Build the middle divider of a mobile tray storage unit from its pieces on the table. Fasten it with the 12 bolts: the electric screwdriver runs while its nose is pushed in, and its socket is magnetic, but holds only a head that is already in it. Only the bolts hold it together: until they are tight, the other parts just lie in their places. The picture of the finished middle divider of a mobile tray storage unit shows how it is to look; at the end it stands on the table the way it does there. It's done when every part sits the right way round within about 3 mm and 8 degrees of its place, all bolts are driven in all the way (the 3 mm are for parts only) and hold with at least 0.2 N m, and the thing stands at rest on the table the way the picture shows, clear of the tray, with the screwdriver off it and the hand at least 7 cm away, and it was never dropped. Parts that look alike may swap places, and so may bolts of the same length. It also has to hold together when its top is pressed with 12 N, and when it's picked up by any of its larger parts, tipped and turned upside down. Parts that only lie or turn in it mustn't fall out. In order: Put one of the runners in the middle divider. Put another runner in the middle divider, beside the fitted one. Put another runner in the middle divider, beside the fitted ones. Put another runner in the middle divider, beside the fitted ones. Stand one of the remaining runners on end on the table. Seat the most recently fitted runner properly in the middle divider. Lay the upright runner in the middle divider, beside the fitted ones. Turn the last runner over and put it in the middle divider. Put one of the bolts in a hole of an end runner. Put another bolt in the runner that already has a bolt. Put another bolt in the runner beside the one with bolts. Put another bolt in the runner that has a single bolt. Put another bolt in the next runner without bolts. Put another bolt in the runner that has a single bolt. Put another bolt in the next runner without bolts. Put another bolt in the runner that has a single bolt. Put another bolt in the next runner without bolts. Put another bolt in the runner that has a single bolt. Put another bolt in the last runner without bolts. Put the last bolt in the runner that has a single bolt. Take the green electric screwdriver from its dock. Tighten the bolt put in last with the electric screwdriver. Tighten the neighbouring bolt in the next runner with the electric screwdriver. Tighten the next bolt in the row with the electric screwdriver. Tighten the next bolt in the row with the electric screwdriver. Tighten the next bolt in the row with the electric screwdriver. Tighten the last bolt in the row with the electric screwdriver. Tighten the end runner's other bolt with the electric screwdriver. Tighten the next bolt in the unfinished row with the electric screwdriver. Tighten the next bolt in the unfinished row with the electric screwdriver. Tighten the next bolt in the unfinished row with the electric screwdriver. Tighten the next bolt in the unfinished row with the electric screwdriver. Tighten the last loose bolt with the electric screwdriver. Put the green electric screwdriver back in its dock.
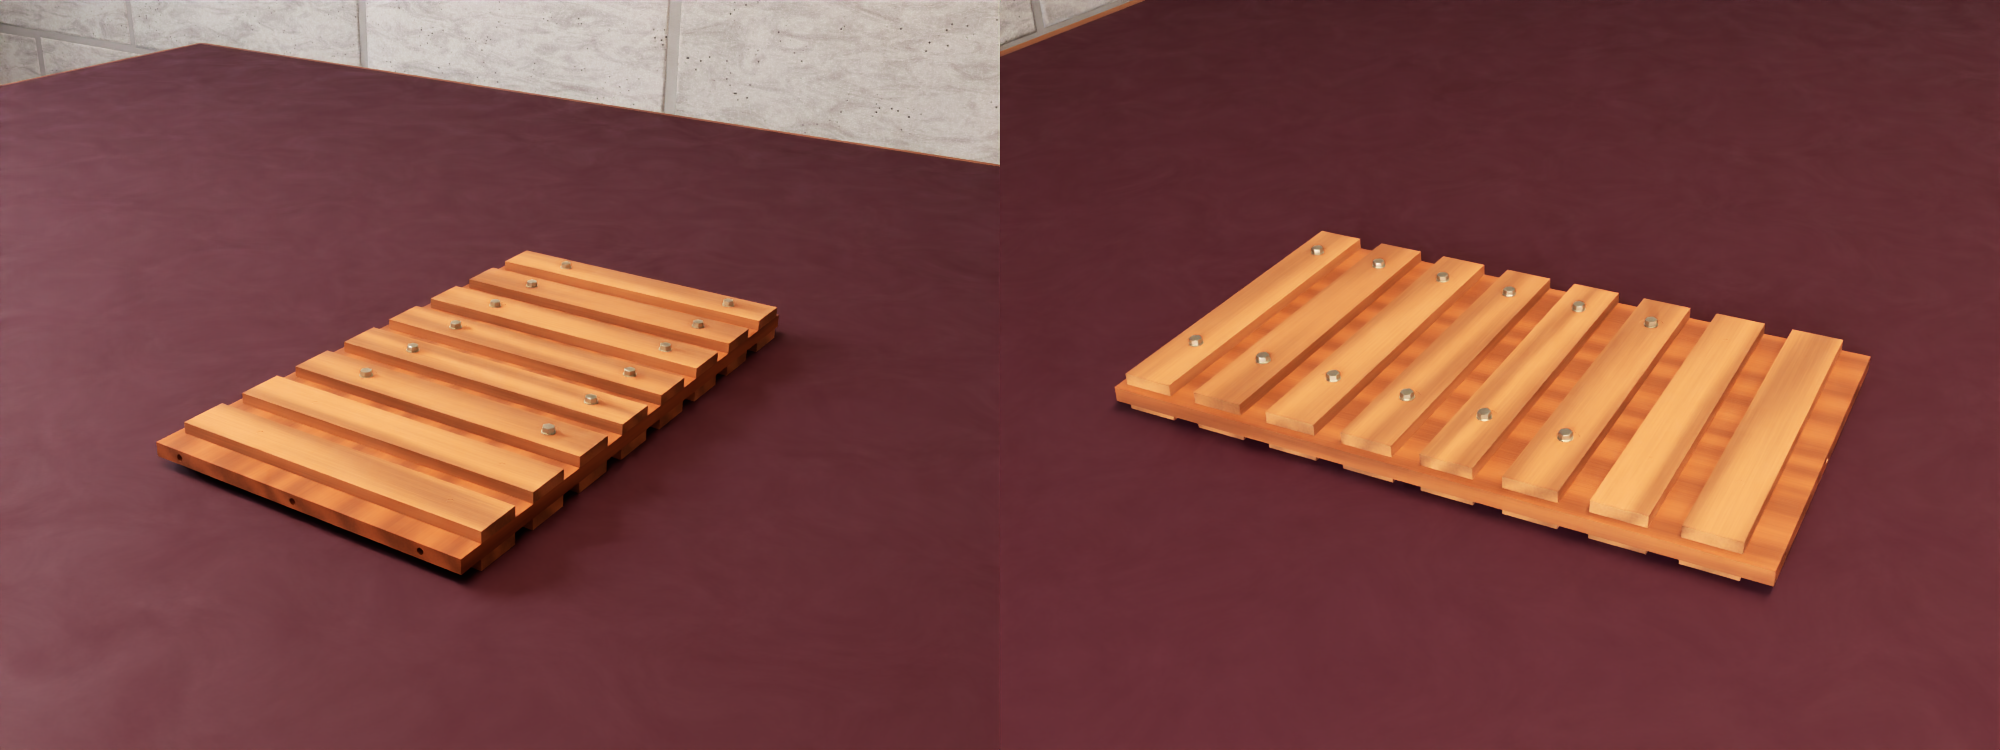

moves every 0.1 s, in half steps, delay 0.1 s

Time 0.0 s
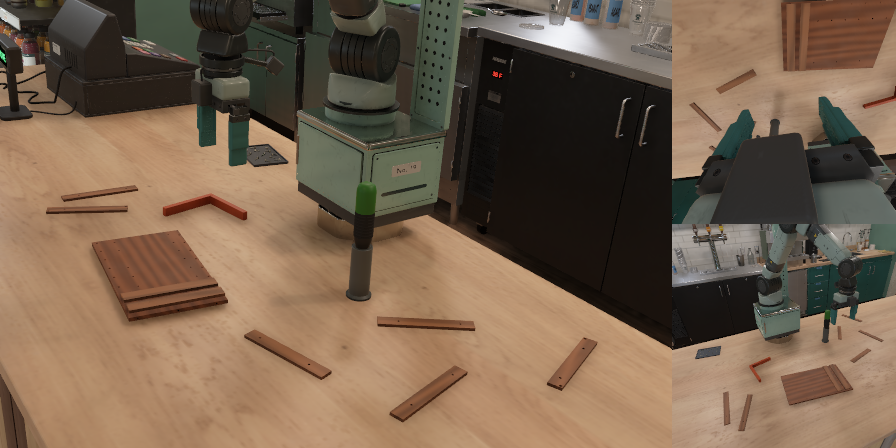C524 R462613561500600500442500582094e496513622

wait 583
R500496500
R500492500
R502486499500498500500
R502482499500496500500
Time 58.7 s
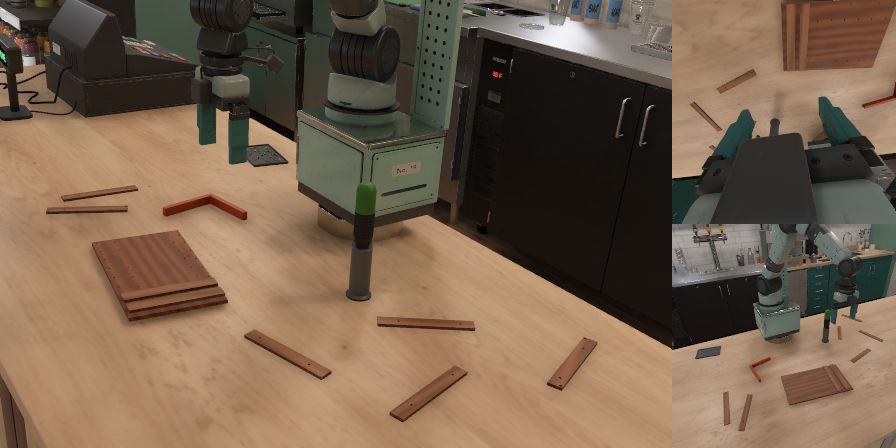C524 R462612561500600500442500582094e496513622

R503482498500490500500
R504486495500482500500
R506496494500474500500
R505508493500466500500
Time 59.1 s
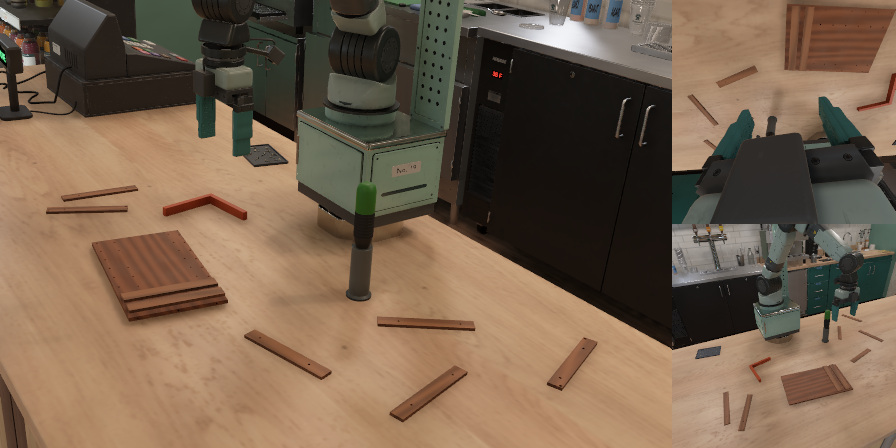C524 R462609560500600500435500576094e497512624

R508516491500462500500
R507518489500462500500
R507520489500462500495
R507522489500460500500
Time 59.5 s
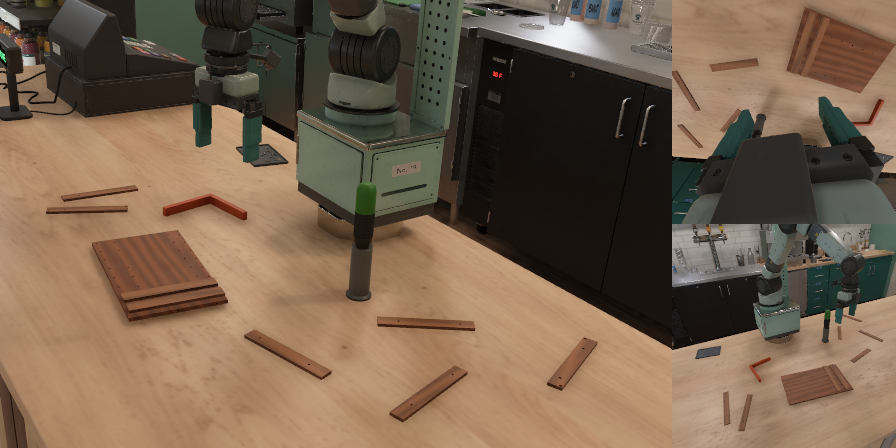C524 R464612558500600500417500556094e495513622

R511524487500460500489
R513528486500462500500
R516532484500462500492
R517536481500462500500
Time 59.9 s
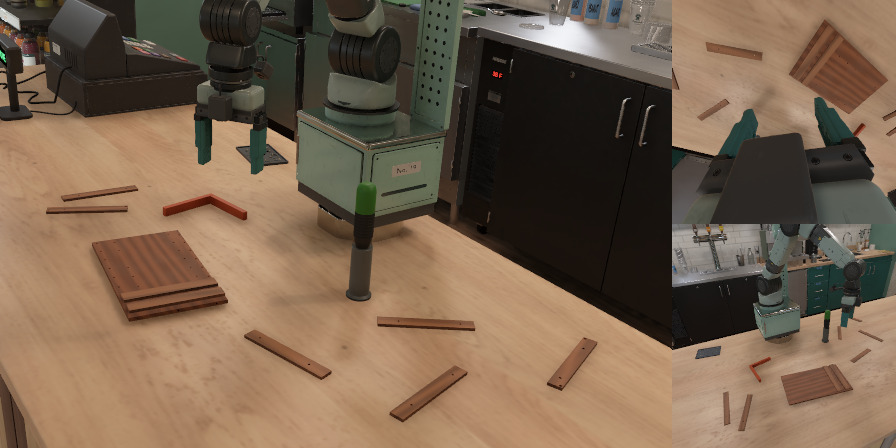C524 R466617556500600500405500531076e493515620

R519540477500460500491
R521546476500460500500
R523548475500462500490
R524552474500462500500
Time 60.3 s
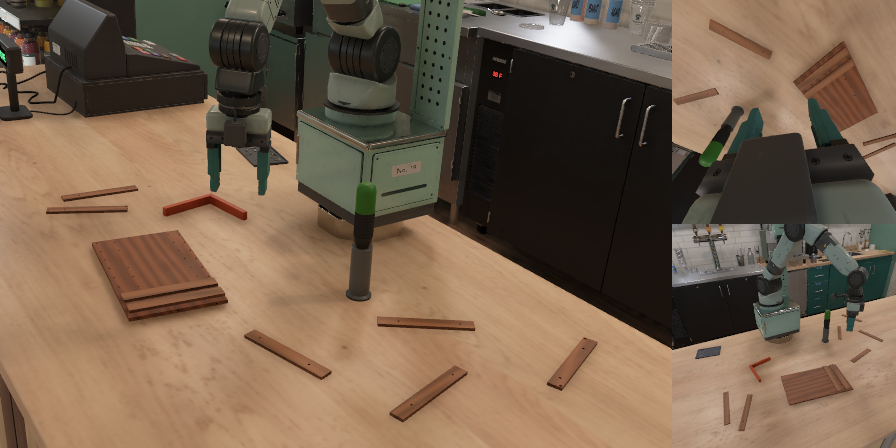C524 R470626551500600500400500503059e490519615

R527556471500460500489
R530560469500460500500
R529560467498462501497
R530562464498462501500
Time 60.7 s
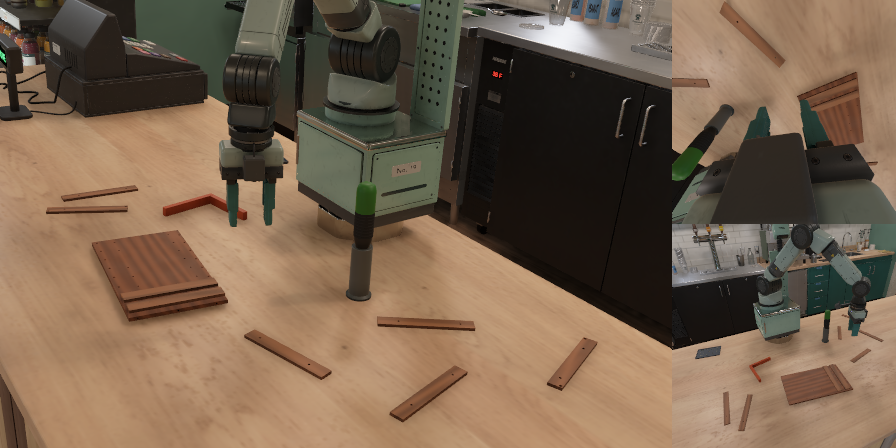C524 R476638545500600500403500475042e488526608

R532566463500462500500
R533570462500460500500
R535572461499460498500
R535574461499460498500
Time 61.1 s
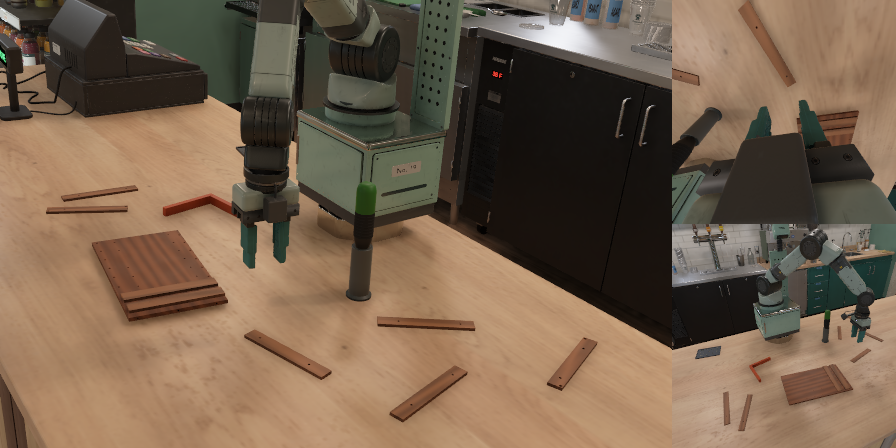C524 R482652537500600500414500449042e487537598

R534580459500462500500
R534580459498466501500
R527574466498472501500
R521562476498478501500
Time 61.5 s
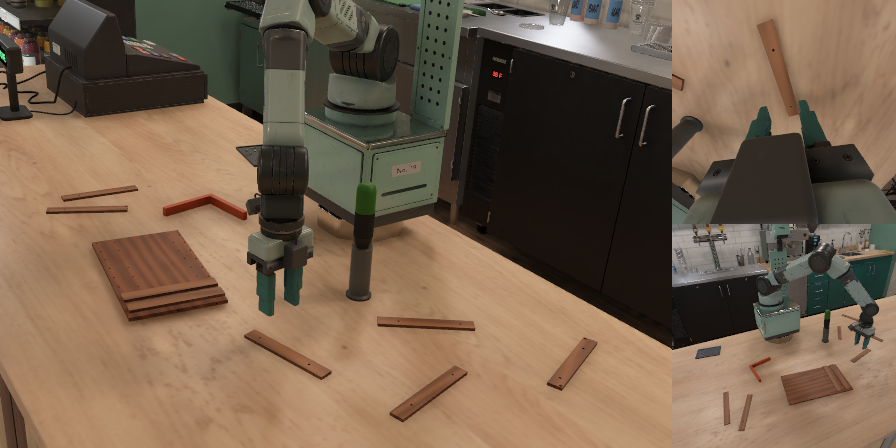C524 R489668529500600500430500429042e488551589

R511546487500486500500
R506530494
R501516497
hold
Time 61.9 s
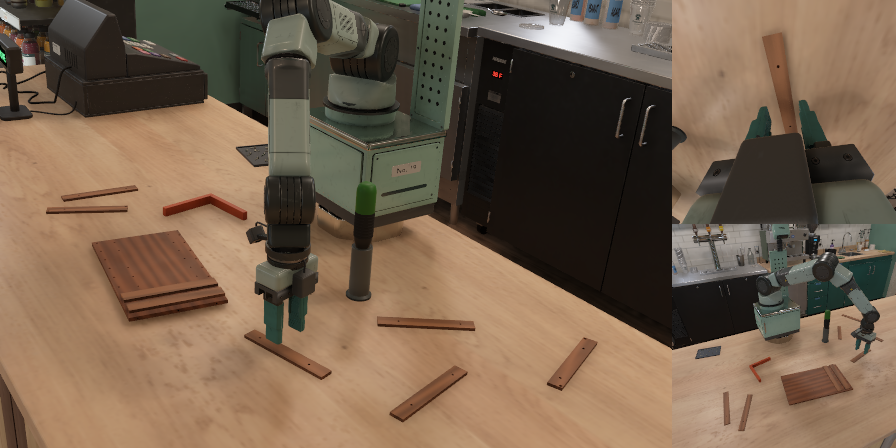C524 R491676527500600500436500423042e489560585

R500502500
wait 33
R498502501
R497508499
R497514499
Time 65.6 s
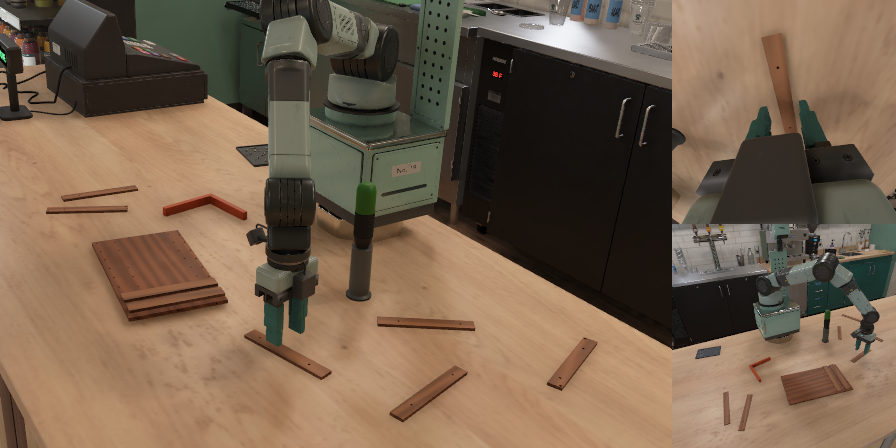C524 R491677527500600500436500423042e489561584

R500522500
R500526500
R500528500
R497524499
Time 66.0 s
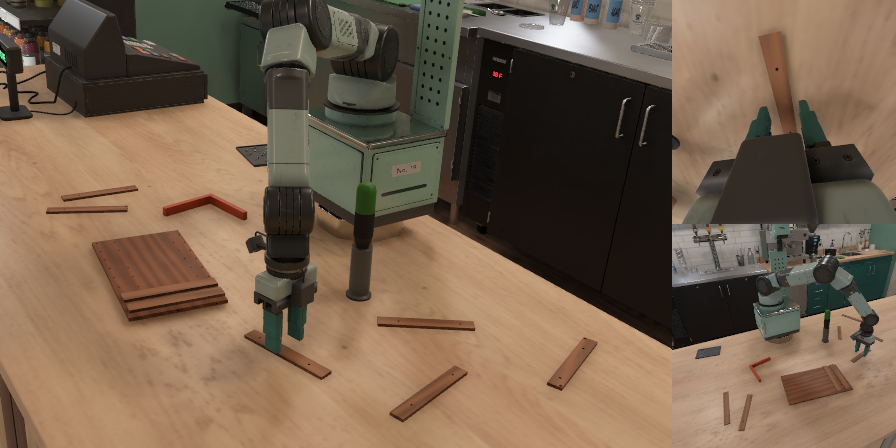C524 R491681527500600500436500423042e489564583

R499516498
R500508500
R500504500
hold
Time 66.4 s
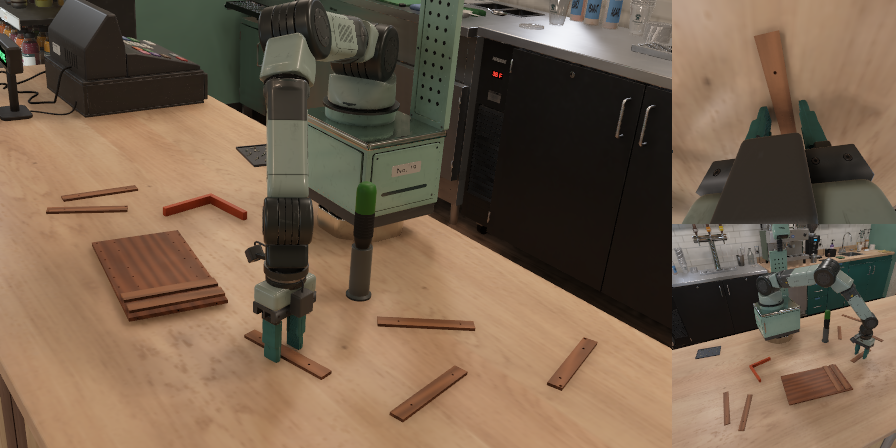C524 R491684526500600500436500423042e489567582

hold
R500498500498500501468
hold
R500500500500500500500
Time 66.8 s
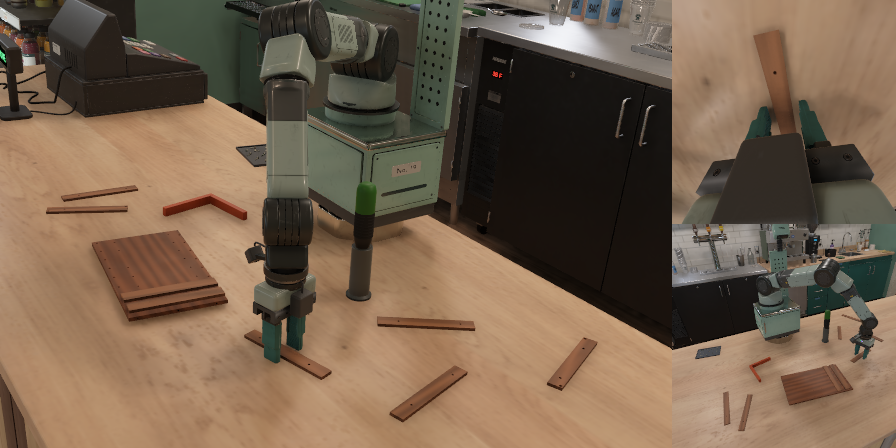C524 R491685526500600500436500423039e489567582

hold
hold
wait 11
R502498499
R502492499
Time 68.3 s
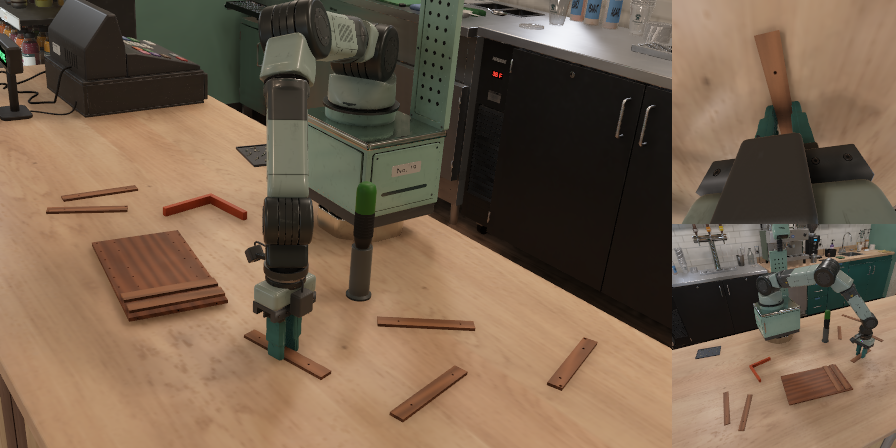C524 R491685526500600500436500423023e489566583

R500482500
R498474504500502500500
R492468509500508500500
R483466515500516500500
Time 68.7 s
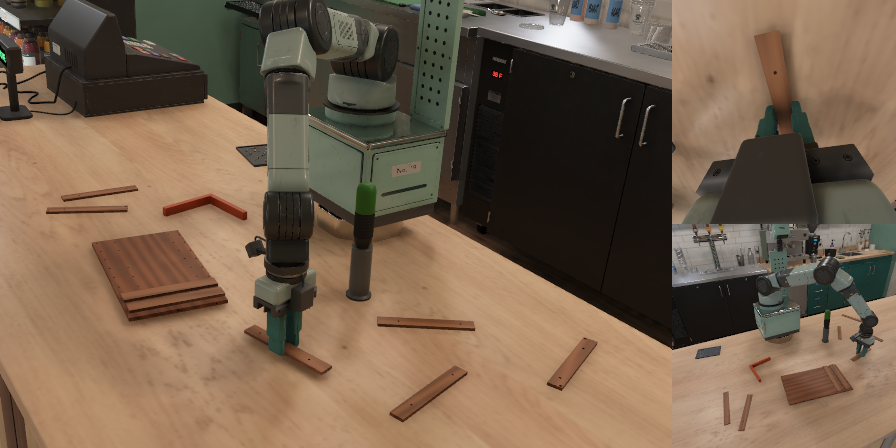C524 R491682527500600500435500424023e489564583

R474472522500524500500
R468480528500530500500
R465484532500536500500
R464488533502538499500
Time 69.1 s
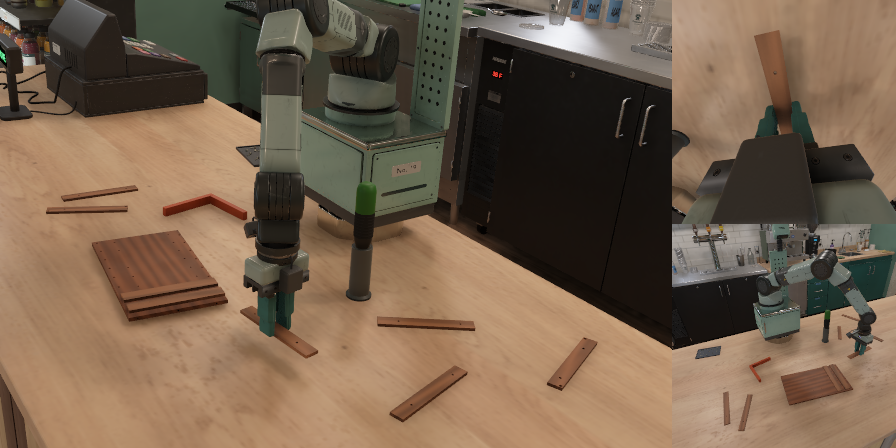C524 R486676531500600499424499435023e487557587

R462490534502540499500
R460494535500540500500
R460494535500540500500
R460496535500540500500
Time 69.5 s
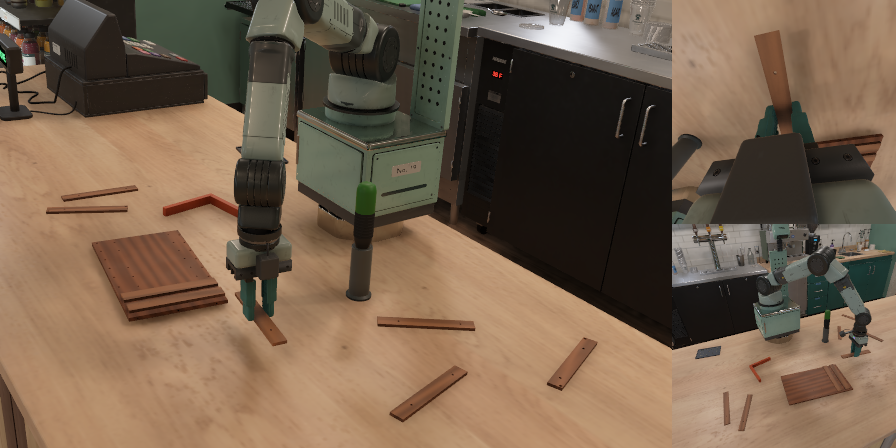C524 R478674538500600500409500458023e484552590

R460498535500540500500
R459502538500540500500
R459502538500540500500
R460502535500540500500
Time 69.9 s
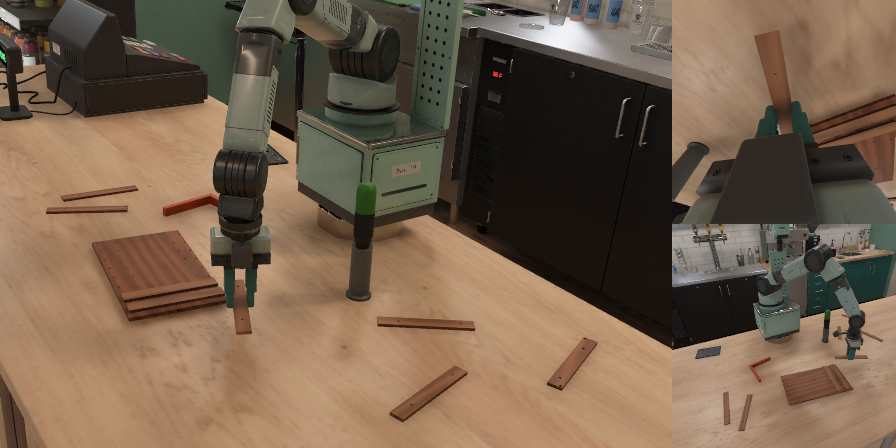C524 R470673545500600500401500486023e481549593

R459500533500540500500
R459500533500540500500
R462500534500540500500
R458500536500540500500
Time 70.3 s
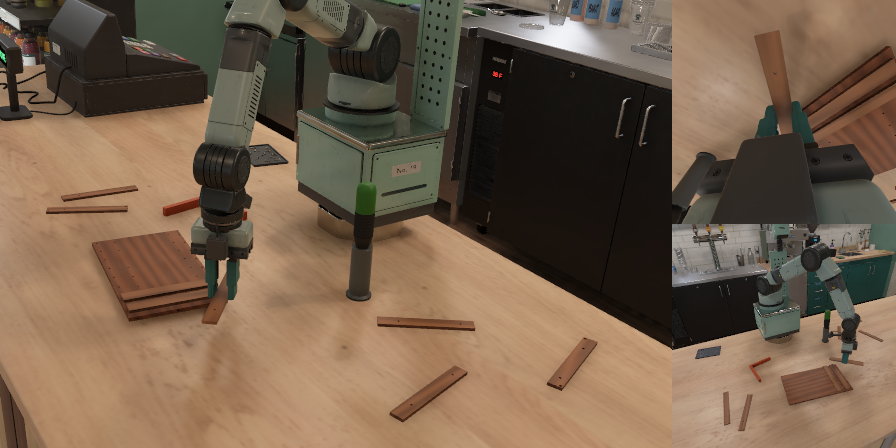C524 R462674552500600499401500514023e478548596

R461502537500540500500
R461500537500540500500
R463500536502540499500
R462498534502540499500
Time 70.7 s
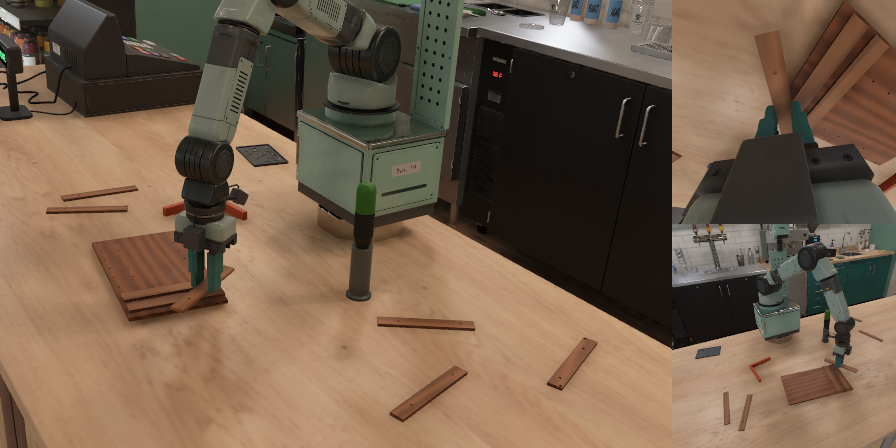C524 R454674560500600499409500542023e475546599

R461498532500540500500
R459498533501540502500
R461498532501538502500
R460498535500538500500
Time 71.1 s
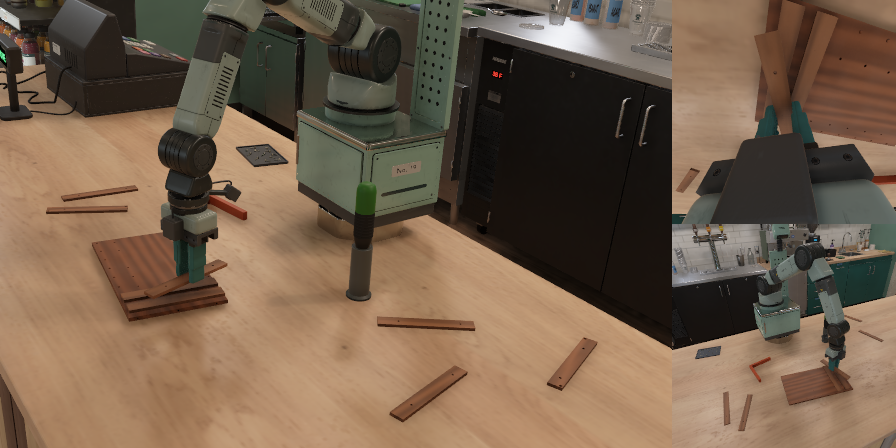C524 R446673566500600500425500566023e472546601

R460500535500538500500
R465504532500536500500
R471512526500530500500
R477518520500522500500
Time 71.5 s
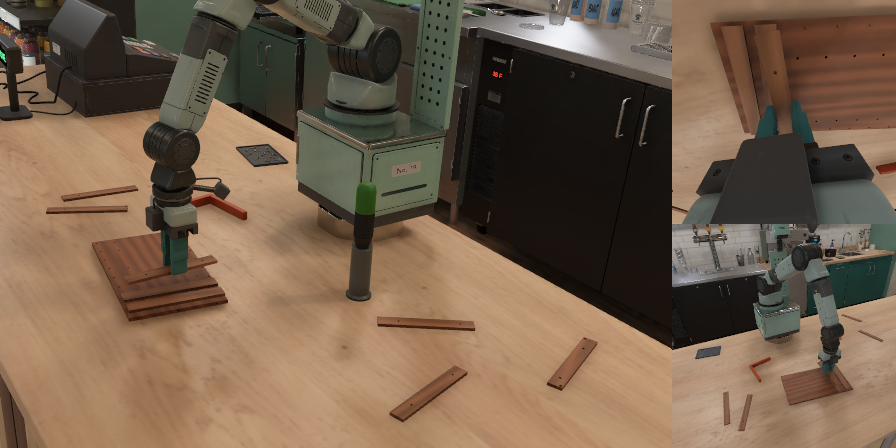C524 R438674573500600500445500584023e469546604

R486520513500514500500
R494518506
R499512503
hold
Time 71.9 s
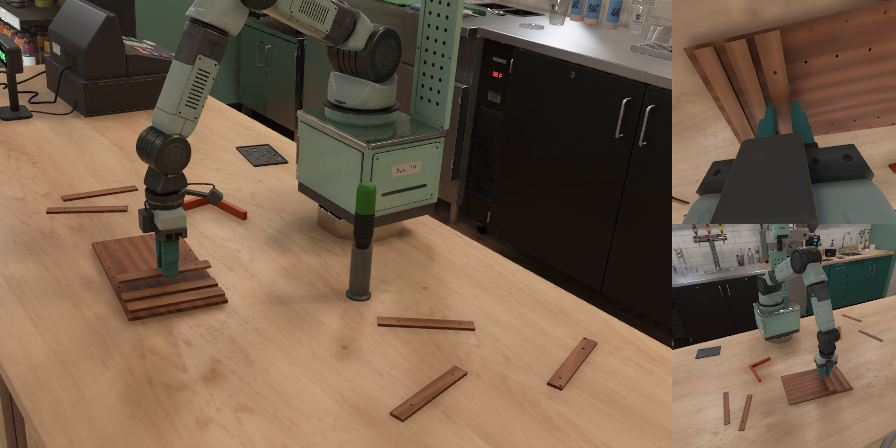C524 R435677576500600500455500589023e466549604

hold
R500500500
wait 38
R500502500
R500504500
R500506500
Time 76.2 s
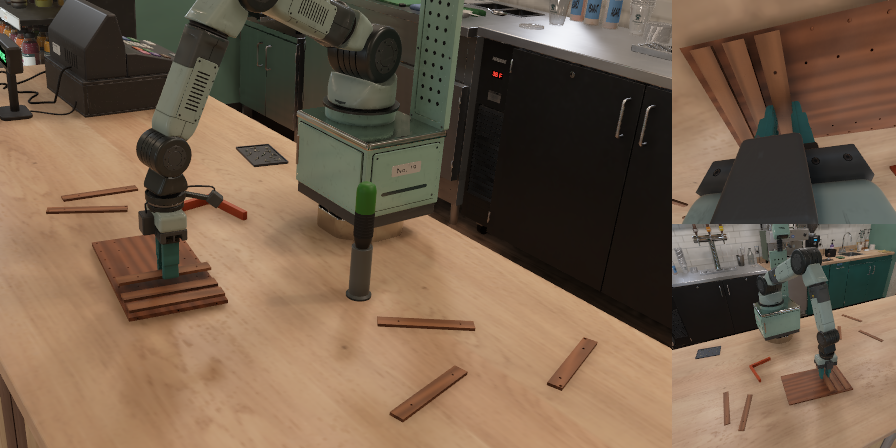C524 R435678576500600500455500589023e466549604

R500508500
R499510498
R499510498
R499510498
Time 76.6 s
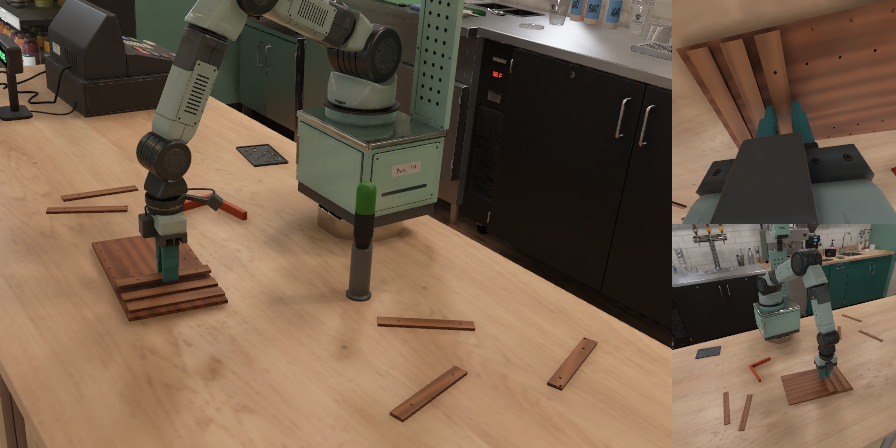C524 R435680576500600500455500589023e465551604

R500508500
R500506500
hold
hold
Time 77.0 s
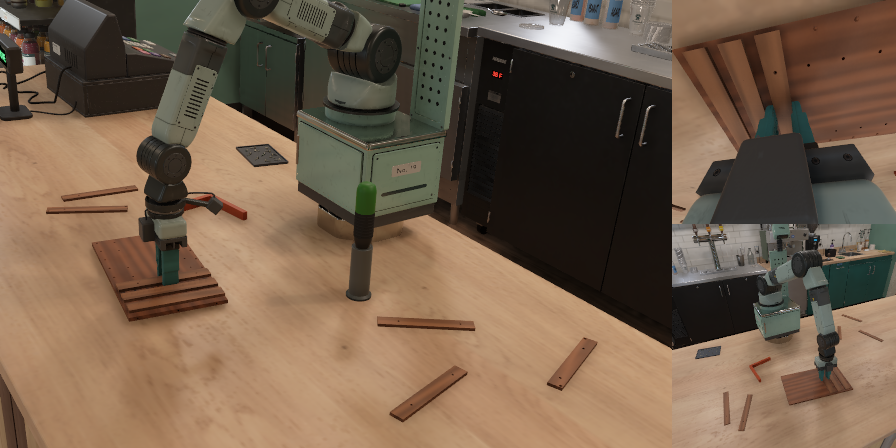C524 R435681576500600500455500589023e465552603

R500502500
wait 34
R500502500500502500500
hold
hold
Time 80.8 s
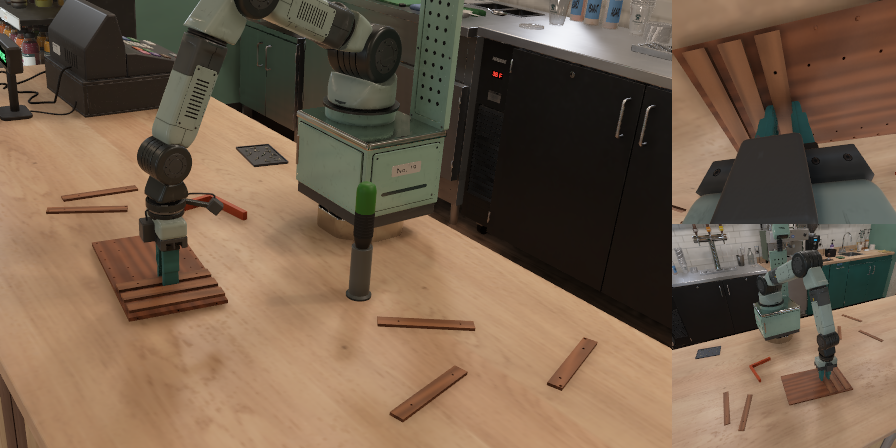C524 R435681576500600500455500589023e465552603

hold
hold
R500500500
R500500500500500500514
R500500500500500500504
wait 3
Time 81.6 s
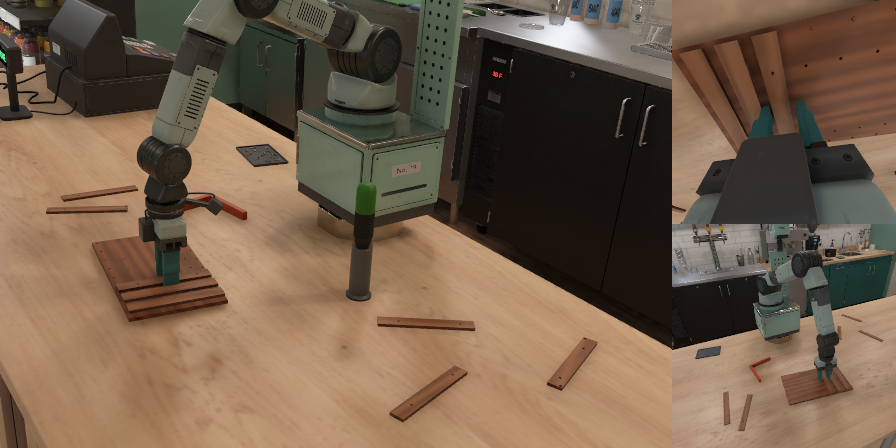C524 R435681576500600500455500590030e465552603

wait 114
R499496498
R499490498
R500480500
R501472502
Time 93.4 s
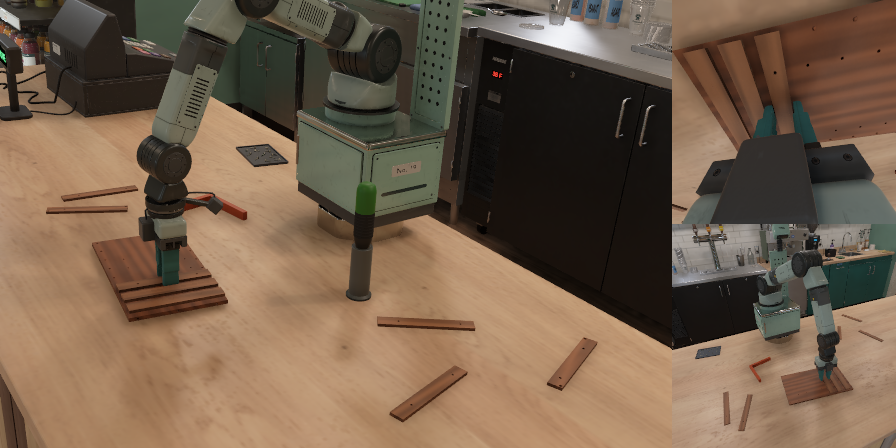C524 R435680576500600500455500589027e465551603

R508464498
R517464490500502500504
R535470477500504500500
R555478468500506500500
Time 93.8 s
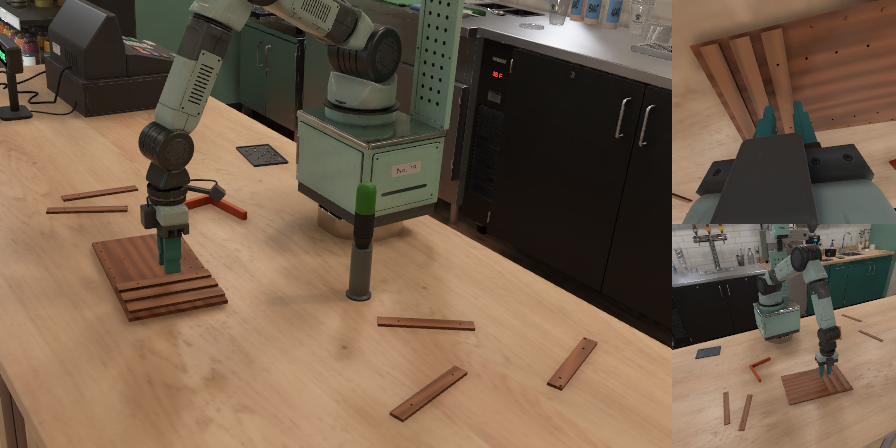C524 R436674575500600500456500590027e468546604

R577488457500508500500
R586496450500510500500
R596500446500512500500
R595500449500512500505
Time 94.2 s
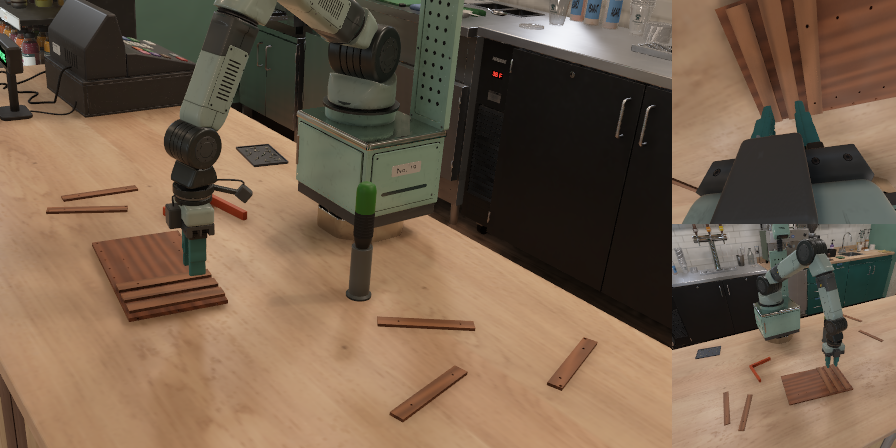C524 R451671567500600500461500592031e479542599

R599500452500512500500
R598502454500512500503
R600502458499512498500
R604502460499510498503
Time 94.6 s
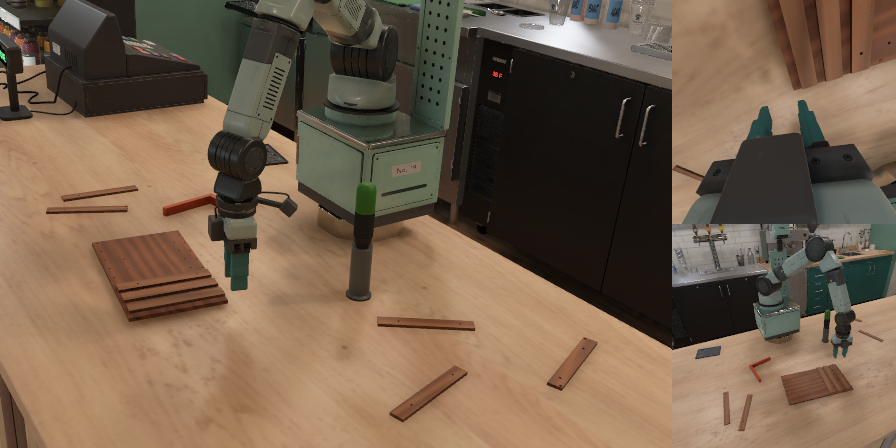C524 R470671557499600500469500595039e494542592

R602500468500510500500
R606502475500512500500
R610502482500512500500
R607502489500512500500
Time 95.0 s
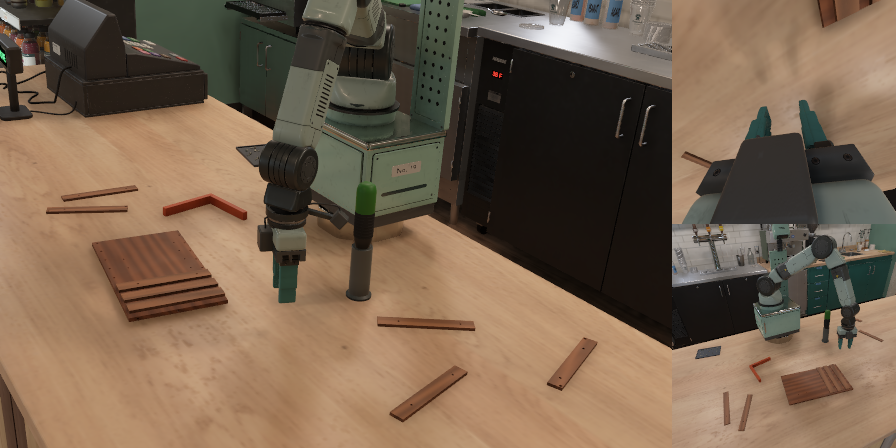C524 R492671550500600500477500597042e510542588

R606502496500512500500
R609500501500512500500
R604498507500510500500
R605500509499510498500
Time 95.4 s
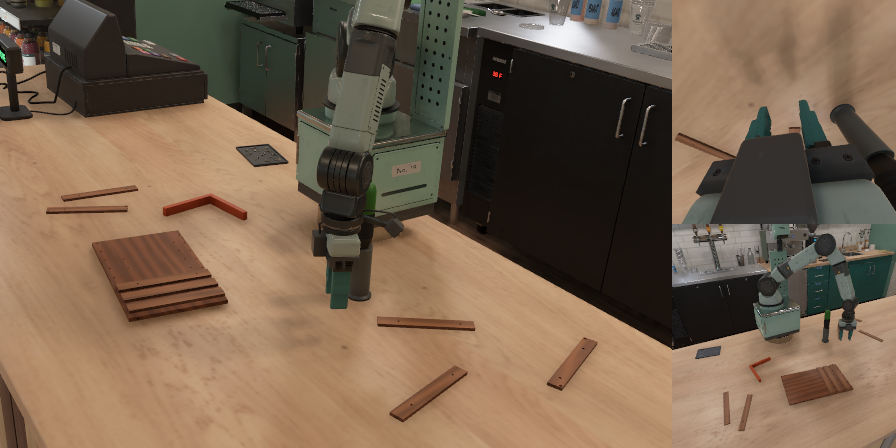C524 R514672549499600500485500599042e527542587

R607500512499512498500
R606500515500512500500
R600502516500510500500
R590510515502510499500
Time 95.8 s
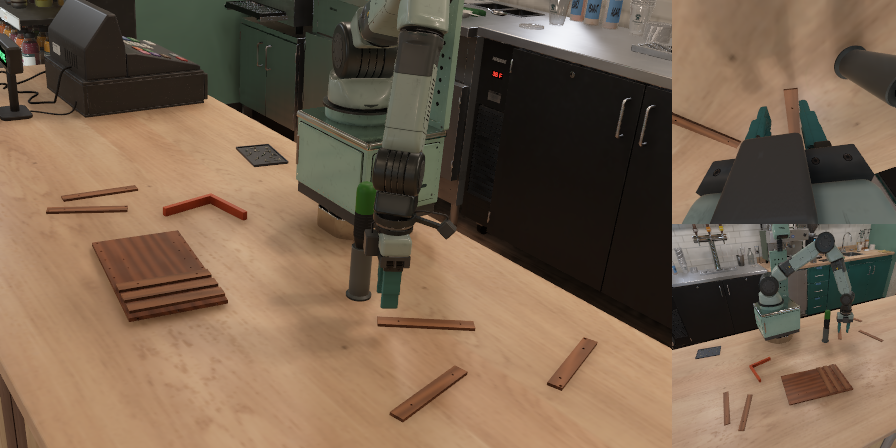C524 R536671551500600500494500600042e542541590

R574516512502508499500
R551520508500506500500
R531520505
R514518504
